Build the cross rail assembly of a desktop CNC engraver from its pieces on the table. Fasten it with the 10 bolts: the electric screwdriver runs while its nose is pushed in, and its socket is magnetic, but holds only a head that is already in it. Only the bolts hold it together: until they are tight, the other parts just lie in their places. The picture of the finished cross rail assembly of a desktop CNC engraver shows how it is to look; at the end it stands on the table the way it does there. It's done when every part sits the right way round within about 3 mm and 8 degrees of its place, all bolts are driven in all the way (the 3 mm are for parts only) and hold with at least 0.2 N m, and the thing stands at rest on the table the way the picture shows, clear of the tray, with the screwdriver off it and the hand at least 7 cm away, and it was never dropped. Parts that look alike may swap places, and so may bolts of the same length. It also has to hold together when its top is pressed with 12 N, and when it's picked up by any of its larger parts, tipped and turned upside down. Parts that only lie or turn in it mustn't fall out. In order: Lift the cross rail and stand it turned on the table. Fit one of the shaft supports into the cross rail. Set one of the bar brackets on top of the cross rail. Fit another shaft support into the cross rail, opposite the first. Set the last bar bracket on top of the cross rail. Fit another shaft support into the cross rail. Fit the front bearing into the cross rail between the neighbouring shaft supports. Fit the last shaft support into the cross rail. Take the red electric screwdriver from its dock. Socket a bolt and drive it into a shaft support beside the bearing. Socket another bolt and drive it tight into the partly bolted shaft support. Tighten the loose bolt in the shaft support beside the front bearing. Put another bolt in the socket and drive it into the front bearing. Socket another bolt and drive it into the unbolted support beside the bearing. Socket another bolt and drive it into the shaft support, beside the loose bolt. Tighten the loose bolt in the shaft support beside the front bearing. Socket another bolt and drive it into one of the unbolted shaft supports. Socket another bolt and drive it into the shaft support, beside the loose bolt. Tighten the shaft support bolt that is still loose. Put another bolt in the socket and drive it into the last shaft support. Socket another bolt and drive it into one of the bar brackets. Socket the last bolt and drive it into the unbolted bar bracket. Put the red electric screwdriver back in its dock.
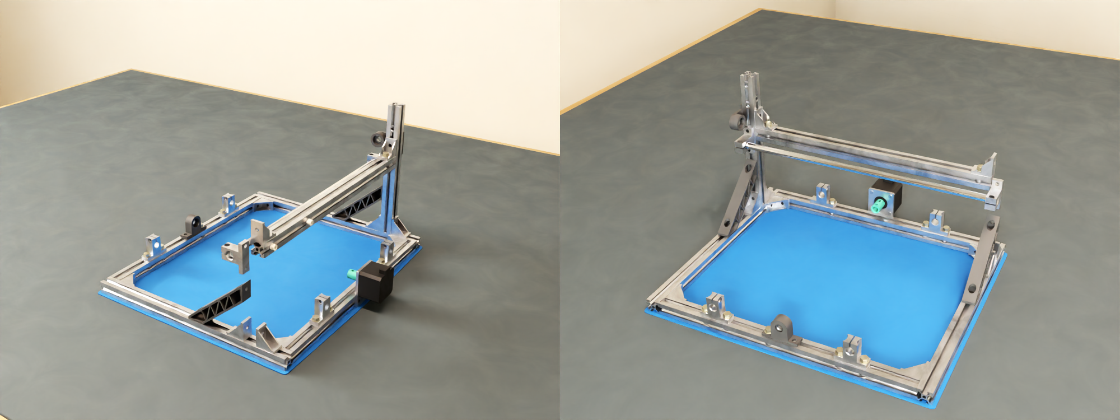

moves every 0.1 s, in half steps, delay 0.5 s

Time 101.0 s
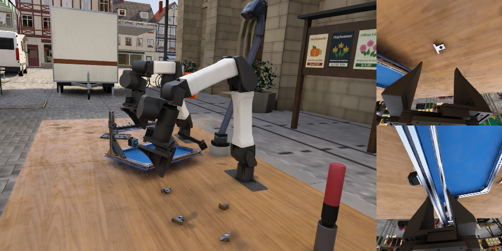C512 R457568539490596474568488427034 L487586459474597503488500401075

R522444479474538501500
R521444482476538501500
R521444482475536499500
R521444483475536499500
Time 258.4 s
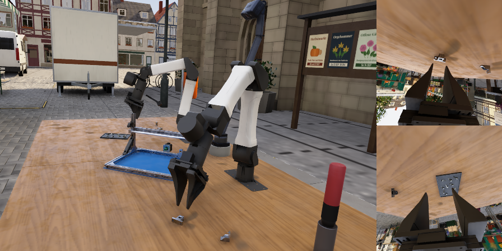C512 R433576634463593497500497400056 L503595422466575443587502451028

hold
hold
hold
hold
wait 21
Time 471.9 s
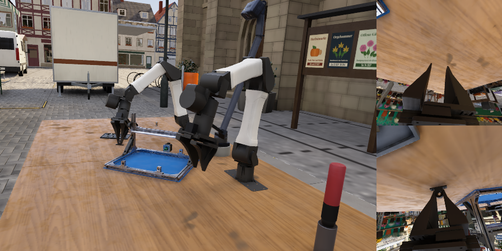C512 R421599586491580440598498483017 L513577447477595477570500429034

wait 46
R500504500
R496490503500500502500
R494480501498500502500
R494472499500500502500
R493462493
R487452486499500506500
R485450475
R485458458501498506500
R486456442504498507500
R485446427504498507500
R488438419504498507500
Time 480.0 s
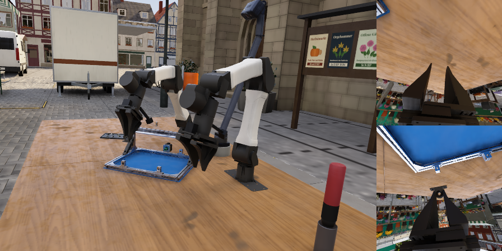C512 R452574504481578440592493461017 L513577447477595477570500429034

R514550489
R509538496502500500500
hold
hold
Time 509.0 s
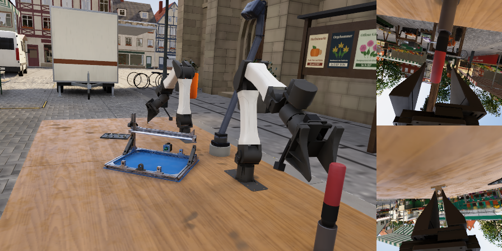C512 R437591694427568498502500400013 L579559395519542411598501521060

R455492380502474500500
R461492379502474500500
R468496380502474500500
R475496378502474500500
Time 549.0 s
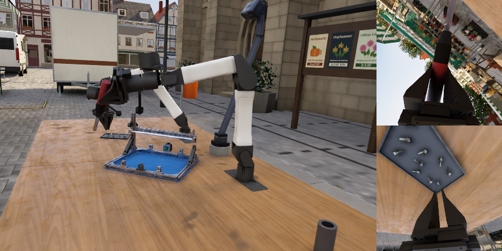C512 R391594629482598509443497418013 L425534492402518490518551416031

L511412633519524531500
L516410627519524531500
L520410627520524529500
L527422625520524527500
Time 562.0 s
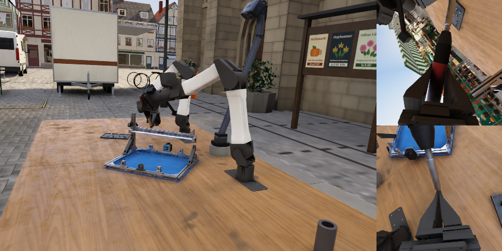C512 R456583607505572430401514507002 L450551582418524553474567430031

R502482487496502499500 L505438525
R500478488502500500500 L505442525517508513500
R500476488506498501500 L507444525517508511500
R498476488508498500500
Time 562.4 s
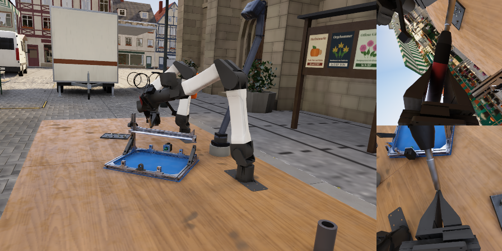C512 R456583606505572431401513507002 L450551582418524553474566430031

R498478488506498501500
R498478488506498501500
R500476488506498501500
R500476488508500500500
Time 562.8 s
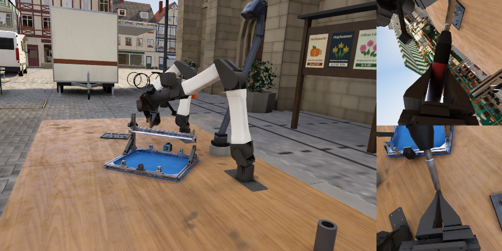C512 R456583606505575434401513508002 L450551582418524553474566430031

R500476488504500501500
hold
hold
hold
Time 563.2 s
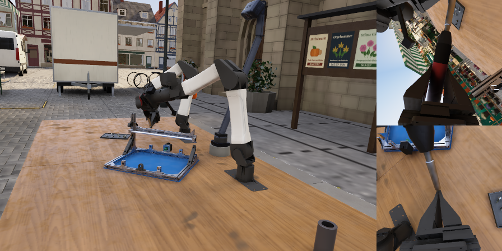C512 R456582606506581442401513507002 L450551582418524553474566430031

hold
hold
hold
hold
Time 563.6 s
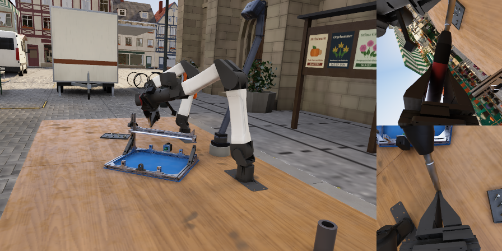C512 R456582607506584446401512508002 L450552582419524553474566430031

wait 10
R497476484490500502500 L509454527514510509500
R496474480486500503500 L513474526509510504500
R495466476482502504500 L524500526504514497500
R492454469475502505500 L537532531498518488500
R490442459467504507500 L550562535492522481500
R487432454461504508500 L565588538488526472500
R486428452459504508500 L569598539486528470500
R485434456463504510500 L562588536488526472500
R486442462469504508500 L550568533491522477500
R488458472477502507500 L532536528498516488500
R490470480485502505500 L517506523504512497500
R493480487491502504500 L507476517509508504500
R496486493495500503500 L501458514512504510500
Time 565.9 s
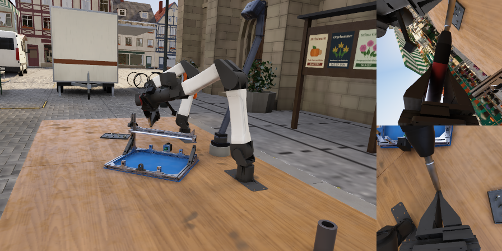C512 R456581606507583445401513508002 L450552582419525553474566430031

R496488493 L501456514
L501456514
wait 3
R496488493
hold
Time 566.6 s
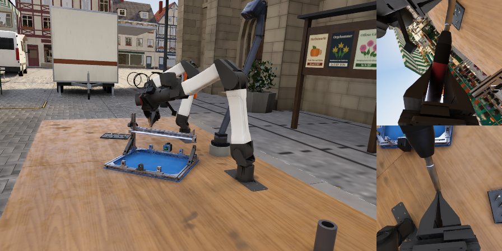C512 R456582606506584446401513508001 L450552582419524553474566430031

hold
hold
L501454514
L501454514513504512500
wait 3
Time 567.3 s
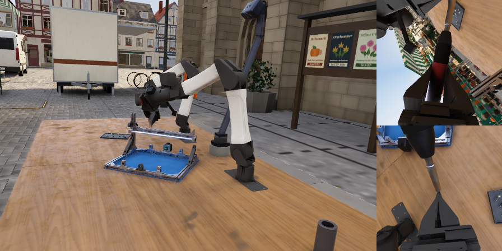C512 R456582606506584446401513508000 L450552582419524553474566430031

hold
R496488493495500503514 L501452514
R499494496498500500513 L494438511515502515500
R500496500500500500500 L489426506516500519500
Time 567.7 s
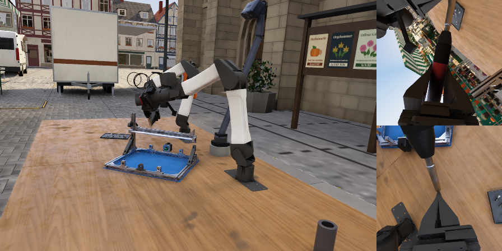C512 R456582606506584446401513508000 L450552582419524553474566430031

R500498500 L489422506517500521500
hold
hold
hold
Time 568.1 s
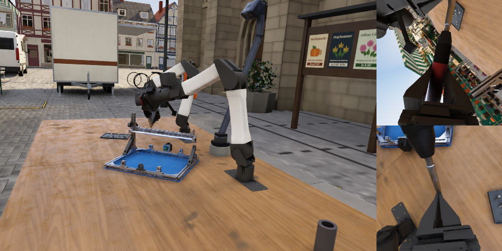C512 R456582606507584446401513508014 L450551582419524553474566430031

hold
hold
hold
hold
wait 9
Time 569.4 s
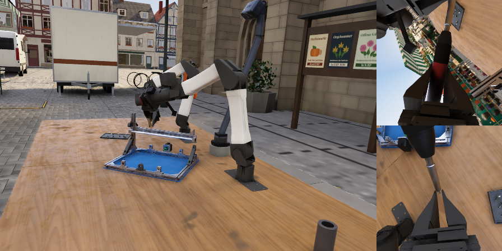C512 R456582606507584446401513508013 L449552581418524553474566429031

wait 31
R500498500 L491420508
L491416504
L492408500
L491396496
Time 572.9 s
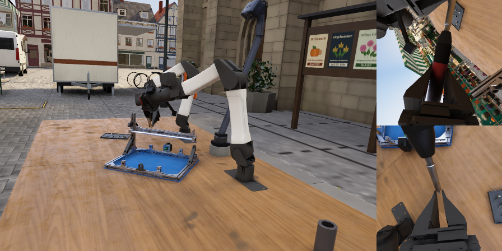C512 R456582606506584446401513508013 L449551581418524552474566429031

L487384488517500523500
L483368479516498527500
R498498498 L476354472517498531500
R495496497498498502500 L471348467515496536500
R484494493499494506500 L463344460514492540500
R471490488498490513500 L459342447511490543500
R451486479496484519500 L455340430505486544500
R433484471493480528500 L451336410499482545500
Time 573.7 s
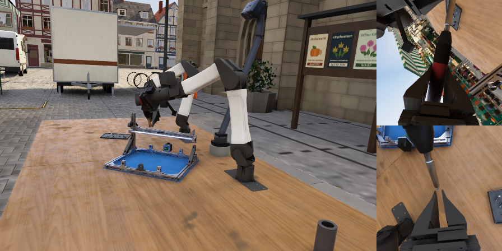C512 R456582606506584446401513508013 L449550578418526552475565428031

R419480461492476532500 L454338395495480544500
R412478450491472535500 L461346389493478544500
R411476443489470535500 L470368384488478539500
R414476438489470535500 L478396380482478532500
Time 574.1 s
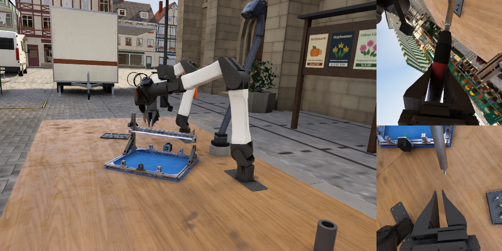C512 R454581605505584446401509505013 L443541571414520548472560425031

R417478433489470535500 L484420379477480527500
R422478426487470535500 L488436382476482523500
R427480421487470535500 L495452387475486519500
R430478418487468535500 L502472387474488513500
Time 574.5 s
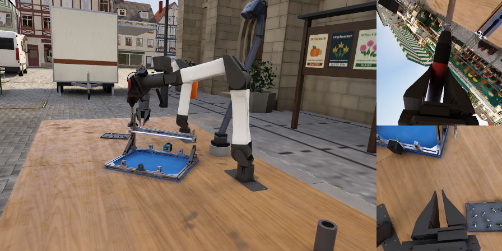C512 R441578599498582443401492491013 L435531554408515537474548416031

R435478411486468533500 L510490388473488508500
R440478406484468534500 L514498389475488505500
R449482400484468532500 L520502396476490505500
R456484395484468532500 L520500406479492506500
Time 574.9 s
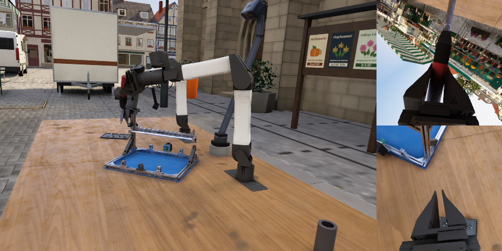C512 R429575589493578438406474478013 L433532536405519526481533408031

R462488393484468532500 L514490426482496510500
R468490394482468532500 L502478449487498517500
R475490395482468530500 L492474471
R483490395482468530500 L485476487498500523500
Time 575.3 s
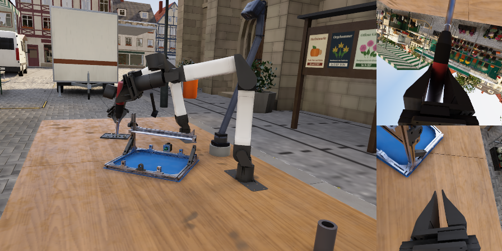C512 R417572573490570430420452464013 L435541515406531513491514401031

R492490391479468529500 L481468496500500522500
R500492390479468529500 L478456500
R510496386479466527500
R518500388478466525500
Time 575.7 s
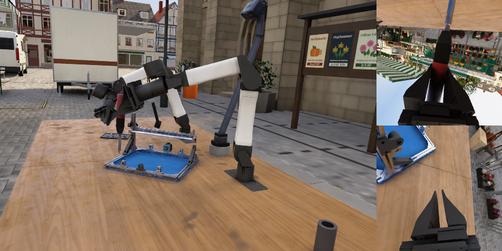C512 R411570556491562422438435456013 L438551503408539507494504400031

R530504388478464523500
R541510388478464523500
R552522394478462521500
R561536408478462521500
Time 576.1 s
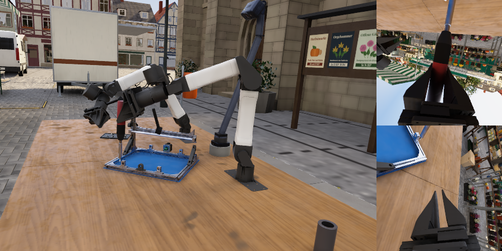C512 R409568538496552415457422455013 L439555502408539507494503400031

R566548421480462520500
R568554431480462520500
R561550439482466520500
R554544452485470515500 L480450500
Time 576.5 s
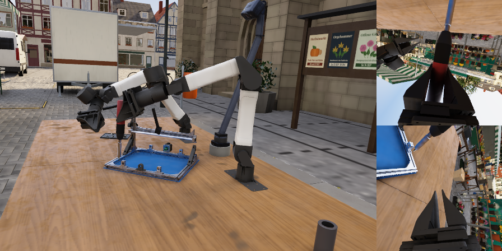C512 R414568520507541409477412458013 L438555502408539507494503400031

R540534465488478513500
R524522479
R514514487
hold
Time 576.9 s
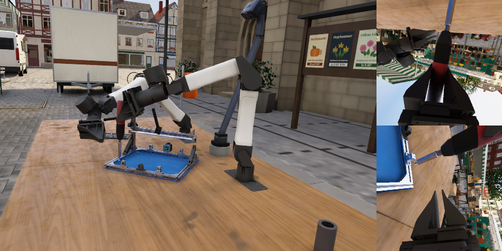C512 R425576507522532408496406466013 L438555502408539507494503400031

hold
R503508495498496500500
hold
hold
